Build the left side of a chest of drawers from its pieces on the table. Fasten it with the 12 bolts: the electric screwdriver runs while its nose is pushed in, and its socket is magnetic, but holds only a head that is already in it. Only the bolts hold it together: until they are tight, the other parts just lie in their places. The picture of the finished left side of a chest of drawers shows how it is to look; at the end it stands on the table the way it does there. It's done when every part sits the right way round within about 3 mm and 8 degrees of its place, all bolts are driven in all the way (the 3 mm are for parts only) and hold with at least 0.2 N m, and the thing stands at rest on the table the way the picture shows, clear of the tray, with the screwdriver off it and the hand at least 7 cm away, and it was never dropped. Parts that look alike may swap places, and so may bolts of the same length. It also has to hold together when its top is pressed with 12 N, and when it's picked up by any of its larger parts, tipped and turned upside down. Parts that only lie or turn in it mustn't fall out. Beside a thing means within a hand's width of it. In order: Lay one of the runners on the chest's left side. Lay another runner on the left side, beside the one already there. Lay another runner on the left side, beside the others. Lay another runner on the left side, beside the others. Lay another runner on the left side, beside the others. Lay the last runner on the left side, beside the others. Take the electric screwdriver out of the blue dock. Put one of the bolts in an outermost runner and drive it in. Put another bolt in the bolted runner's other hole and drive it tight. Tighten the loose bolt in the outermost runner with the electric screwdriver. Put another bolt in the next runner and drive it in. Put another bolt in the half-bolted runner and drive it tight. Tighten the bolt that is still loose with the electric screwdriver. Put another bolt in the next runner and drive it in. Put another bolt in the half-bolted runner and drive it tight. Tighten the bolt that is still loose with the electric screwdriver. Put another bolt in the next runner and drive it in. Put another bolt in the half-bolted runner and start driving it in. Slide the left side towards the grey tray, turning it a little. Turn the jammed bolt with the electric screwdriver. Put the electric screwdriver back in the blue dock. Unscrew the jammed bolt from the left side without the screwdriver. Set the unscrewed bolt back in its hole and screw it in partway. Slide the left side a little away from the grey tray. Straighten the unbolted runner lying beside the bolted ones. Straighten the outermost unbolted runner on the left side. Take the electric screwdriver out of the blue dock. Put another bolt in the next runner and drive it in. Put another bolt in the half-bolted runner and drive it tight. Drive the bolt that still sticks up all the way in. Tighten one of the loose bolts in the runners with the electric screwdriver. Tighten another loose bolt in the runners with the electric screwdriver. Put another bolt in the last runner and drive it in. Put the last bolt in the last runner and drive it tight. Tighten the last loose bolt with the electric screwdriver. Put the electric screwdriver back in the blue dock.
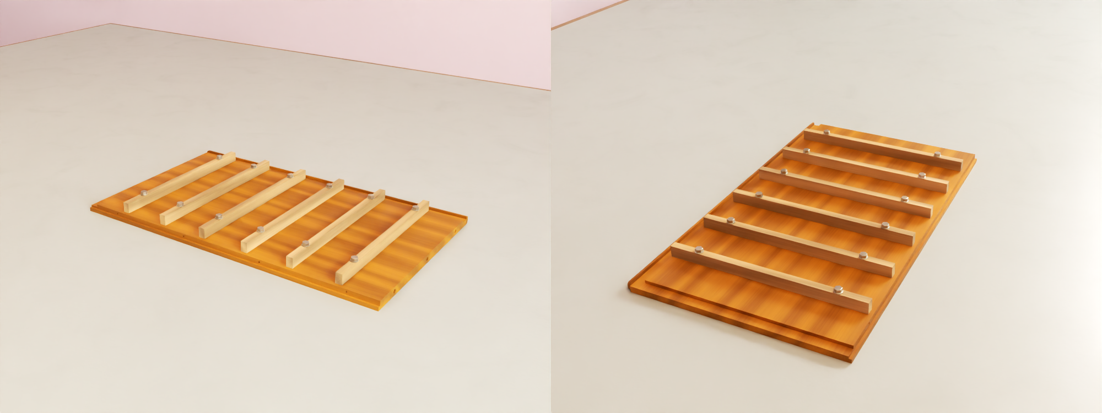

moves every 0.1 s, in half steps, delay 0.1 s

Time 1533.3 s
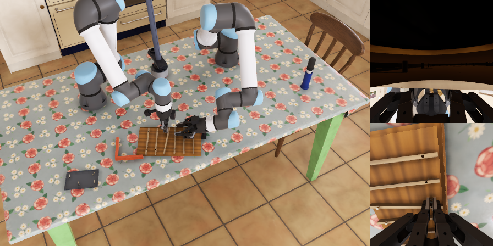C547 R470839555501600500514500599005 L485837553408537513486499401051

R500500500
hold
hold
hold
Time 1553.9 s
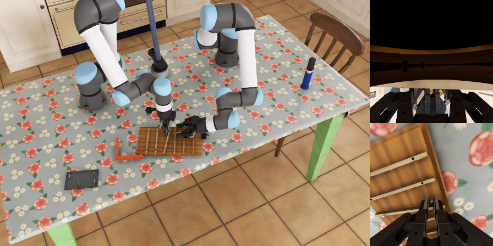C547 R471839555501600499537501593011 L485837553408537513486499401051

R500502500500534500500
R500502500500534500500
R500502500500528500500
R500502500500514500500
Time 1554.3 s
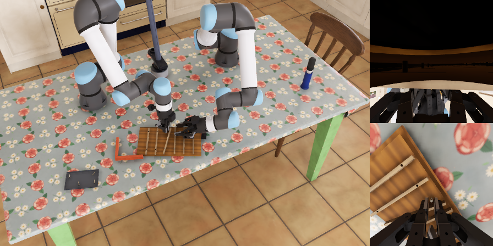C547 R471839555501600499559500581011 L485837553408537513486499401051

hold
hold
hold
hold
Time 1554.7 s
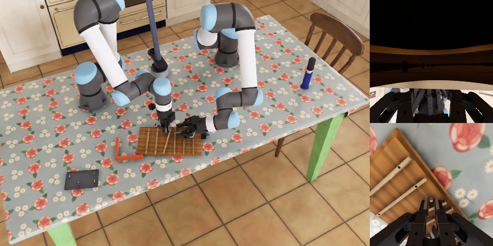C547 R471839555501600499562500578011 L485837553408537513486499401051

hold
hold
hold
hold
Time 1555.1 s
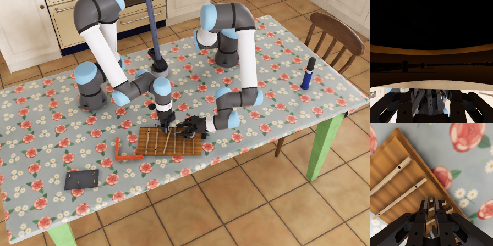C547 R471839555501600499562500578011 L485837553408537513486499401051

hold
hold
hold
hold
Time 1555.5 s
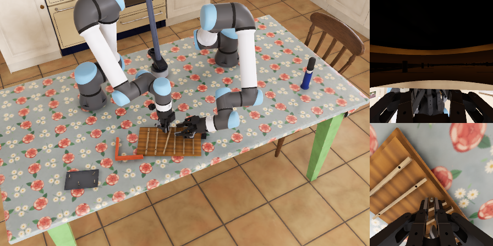C547 R471839555501600499562500578011 L485837553408537513486499401051

hold
hold
hold
hold
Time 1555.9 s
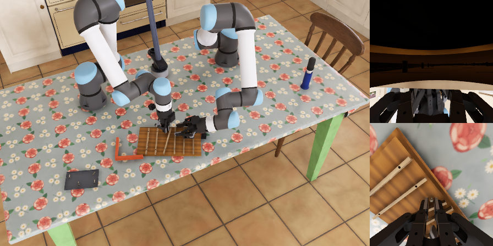C547 R471839555501600499562500578011 L485837553408537513486499401051

hold
R500502500500500500496
hold
hold
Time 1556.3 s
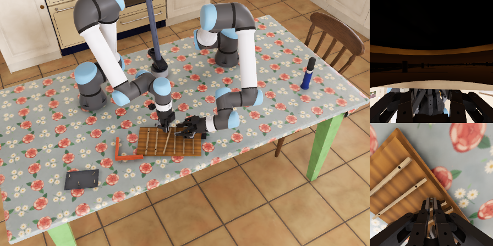C547 R471839555501600499562500578001 L485837553408537513486499401051

hold
hold
hold
hold
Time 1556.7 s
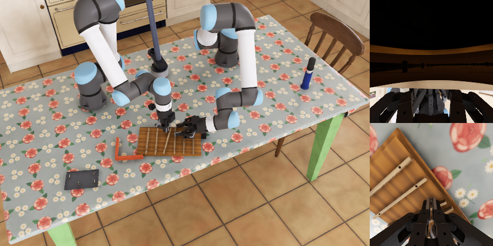C547 R471839555501600499562500578004 L485837553408537513486499401051

hold
hold
hold
hold
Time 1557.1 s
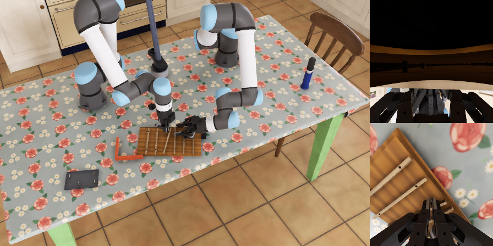C547 R471839555501600499562500578004 L485837553408537513486499401051

hold
hold
hold
hold
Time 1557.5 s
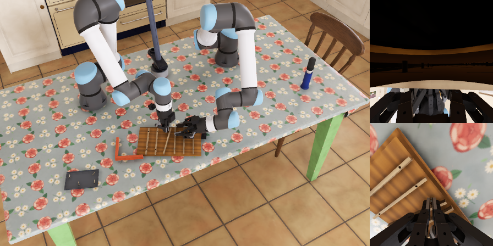C547 R471839555501600499562500578004 L485837553408537513486499401051

hold
hold
hold
R500504500500498500500
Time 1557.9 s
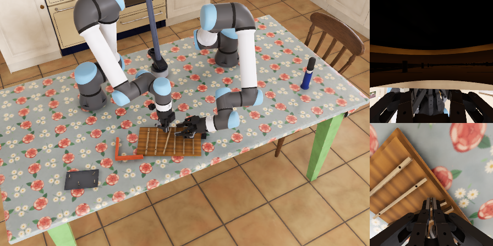C547 R471839555501600499562500578004 L485837553408537513486499401051

R500504500500484500500
R500504500500472500500
R499504502500480500500
R499504502
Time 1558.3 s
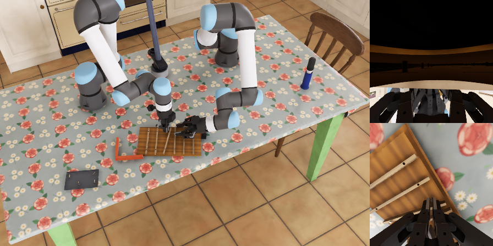C547 R471839555501600499552500586004 L485837553408537513486499401051

hold
hold
hold
hold
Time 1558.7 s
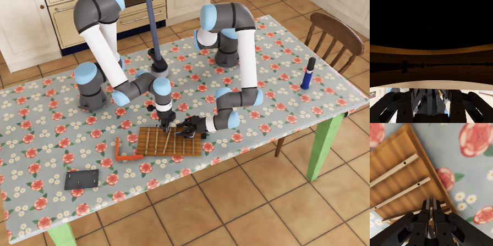C547 R471839555501600499551500586004 L485837553408537513486499401051

hold
hold
hold
hold
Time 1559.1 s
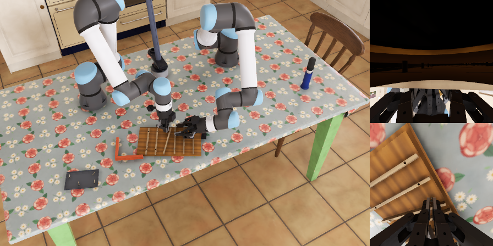C547 R471839555501600499551500586004 L485837553408537513486499401051

R499504502500492500500
R499504502500478500500
R499504502500474500500
hold
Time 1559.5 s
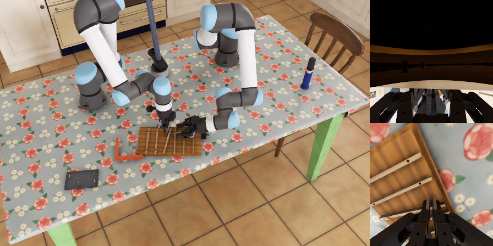C547 R471839555501600499542500591004 L485837553408537513486499401051

R500504500499496502500
hold
hold
hold
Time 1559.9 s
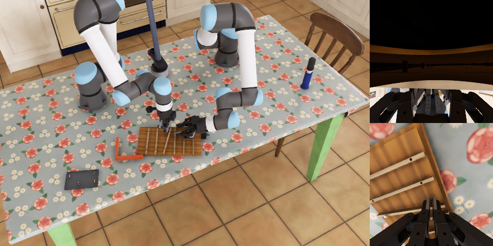C547 R471839555501600499538501592004 L485837553408537513486499401051

hold
hold
hold
hold
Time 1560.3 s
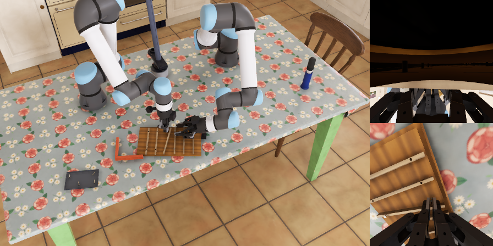C547 R471839555501600499538501592004 L485837553408537513486499401051

hold
R500504500500488500500
R500504500502474501500
R498504499502476501500
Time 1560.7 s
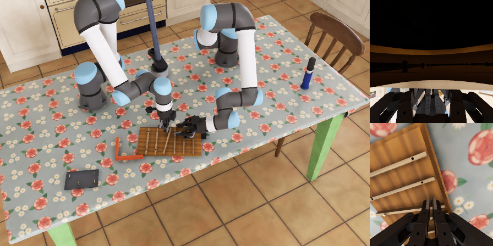C547 R471839555501600499532501595004 L485837553408537513486499401051

hold
hold
R499504502
hold
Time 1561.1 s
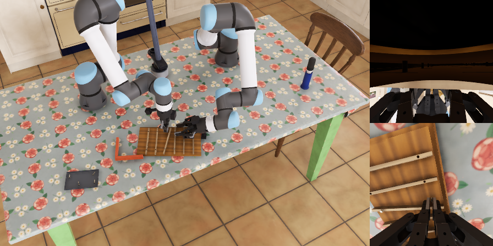C547 R471839555500600499525501597004 L485837553408537513486499401051

hold
hold
hold
hold
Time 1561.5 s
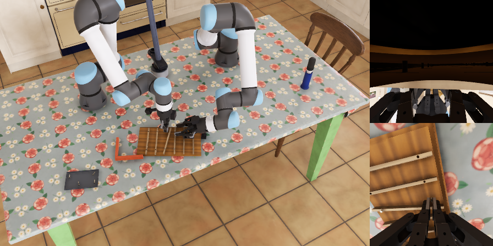C547 R471839555500600499525501597004 L485837553408537513486499401051

hold
R499504502500498500500
R499504502500484500500
R500504500500472500500
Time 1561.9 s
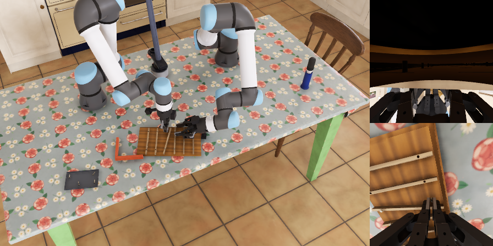C547 R471839555501600499523501597004 L485837553408537513486499401051

R498504499500480500500
hold
hold
hold
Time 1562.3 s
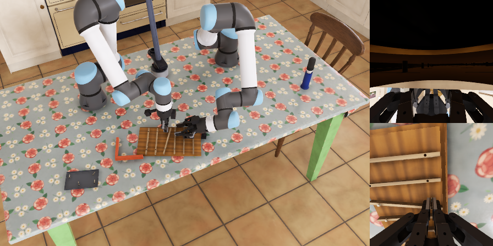C547 R471839555501600499511501599004 L485837553408537513486499401051

hold
hold
hold
hold
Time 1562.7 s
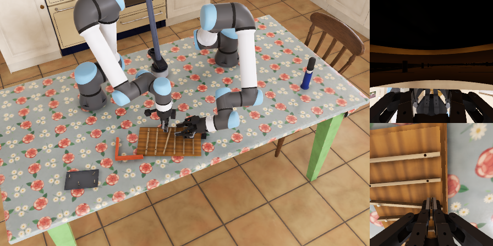C547 R471839555501600499511501599004 L485837553408537513486499401051

hold
hold
R499504502500494500500
R499504502500480500500
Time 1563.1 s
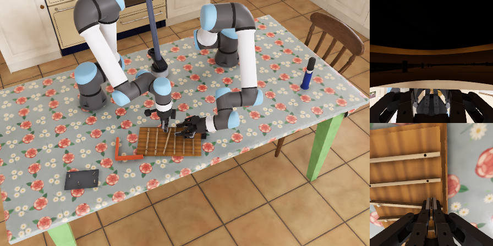C547 R471839555501600499511501599004 L485837553408537513486499401051

R500504500500474500500
R498504499500484500500
hold
hold
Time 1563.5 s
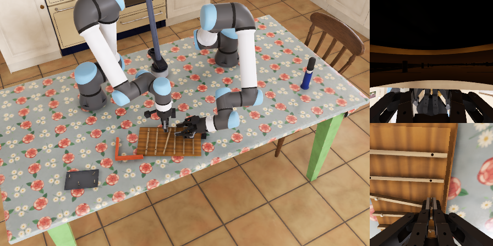C547 R471839555501600499498501600004 L485837553408537513486499401051

hold
hold
hold
hold
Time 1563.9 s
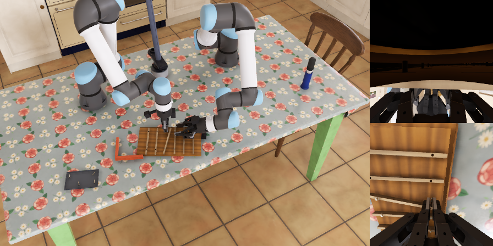C547 R471839555501600499498501600004 L485837553408537513486499401051

hold
hold
R500504500500498500500
R499504502500486500500
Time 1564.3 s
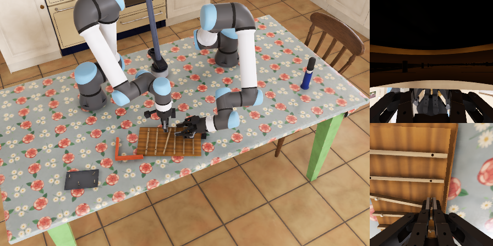C547 R471839555501600499497501600004 L485837553408537513486499401051

R499504502500474500500
R500504500499478502500
hold
R500504500500498500500
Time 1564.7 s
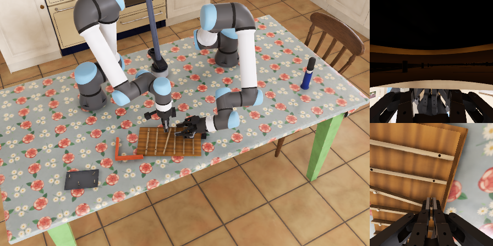C547 R471839555501600499484501599004 L485837553408537513486499401051

hold
hold
hold
hold
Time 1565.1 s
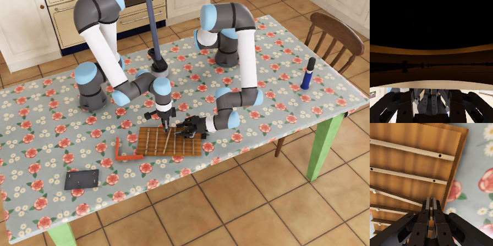C547 R471839555501600499483501599004 L485837553408537513486499401051

hold
hold
hold
R500504500500496500500
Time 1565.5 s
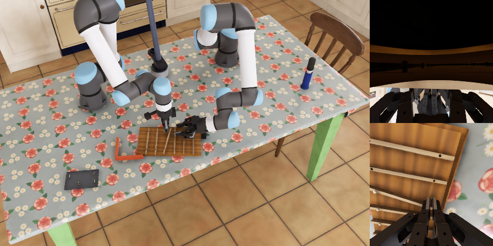C547 R471839555501600499483501599004 L485837553408537513486499401051

R500504500500484500500
R500504500500474500500
R500504500500480500500
hold
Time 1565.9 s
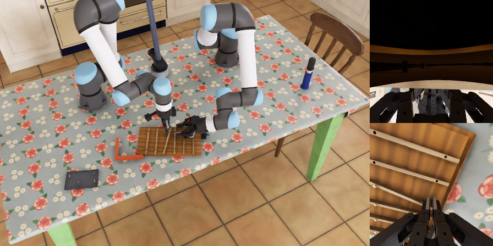C547 R471839555501600499471501596004 L485837553408537513486499401051

hold
hold
hold
hold
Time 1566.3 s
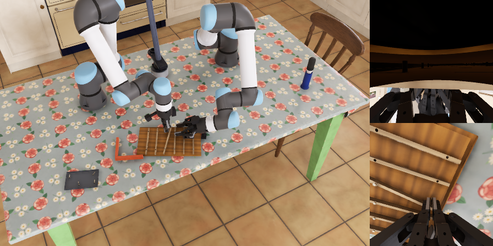C547 R471839555501600499470501595004 L485837553408537513486499401051

hold
hold
hold
hold
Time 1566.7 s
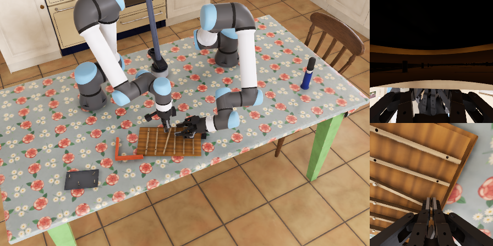C547 R471839555501600499470501595004 L485837553408537513486499401051

R497504501500492500500
R497504501500476500500
R498504499500474500500
hold
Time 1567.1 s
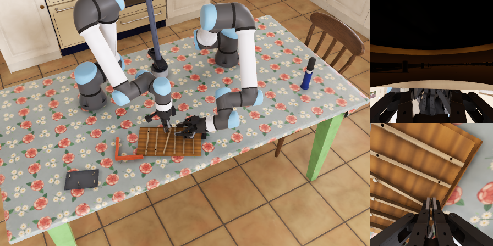C547 R471839555501600499460501591004 L485837553408537513486499401051

hold
hold
hold
hold
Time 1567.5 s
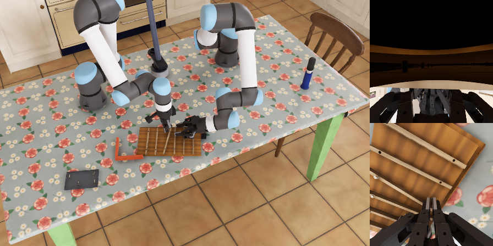C547 R471839555502600499457501590004 L485837553408537513486499401051

hold
hold
hold
hold
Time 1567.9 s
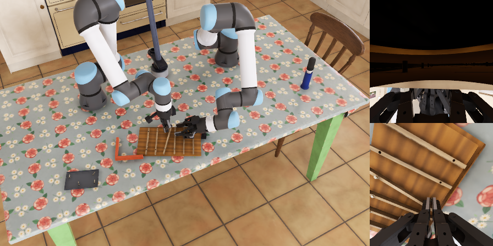C547 R471839555502600499457501590004 L485837553408537513486499401051

hold
hold
hold
hold
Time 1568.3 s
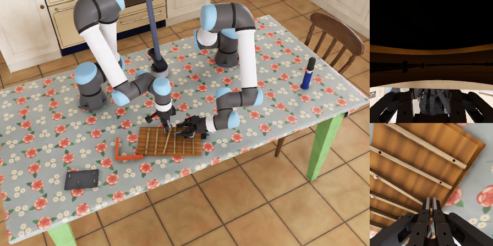C547 R471839555502600499457501590004 L485837553408537513486499401051

hold
hold
hold
hold
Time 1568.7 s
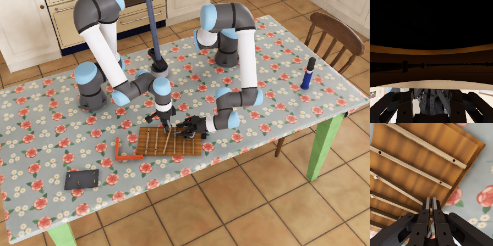C547 R471839555501600499457501590004 L485837553408537513486499401051

hold
hold
hold
hold
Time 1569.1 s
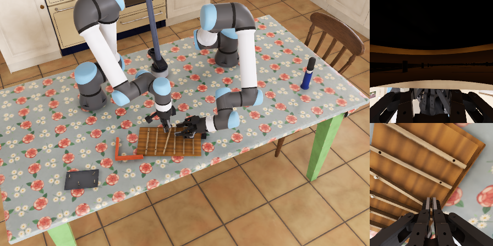C547 R471839555502600499457501590004 L485837553408537513486499401051

hold
hold
hold
hold
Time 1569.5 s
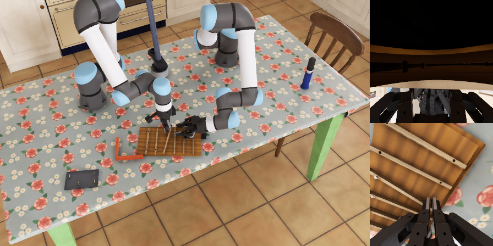C547 R471839555501600499457501590004 L485837553408537513486499401051

hold
hold
hold
hold
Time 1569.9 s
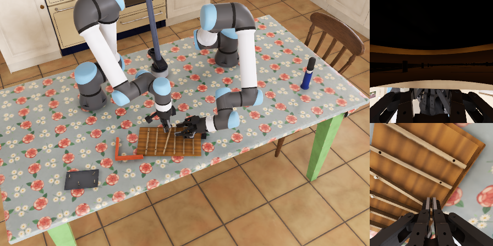C547 R471839555501600499457501590004 L485837553408537513486499401051

hold
hold
hold
hold
